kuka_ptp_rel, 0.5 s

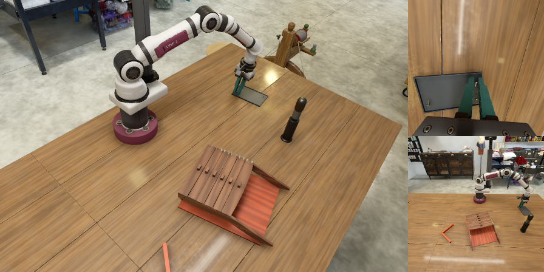R joints -70 62 66 -8 65 -45, 144 483 17, -15 -1 -99, -99 -3 15, 10. Camera 682 -484 829, -41 56 -72, 75 65 8

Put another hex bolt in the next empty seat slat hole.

PTP_REL {A1 0.01, A2 -0.57, A3 0.48, A4 -0.07, A5 0.12, A6 -0.53}
GRIP(0.3)
